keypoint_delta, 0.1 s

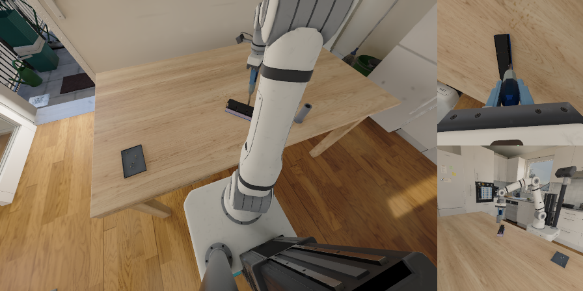R 158 429 605, 2 100 -1, 47 0 88, 29. Base. Camera 1401, 0 86 51, 100 0 0

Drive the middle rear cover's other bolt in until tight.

R500499500514501526487501475
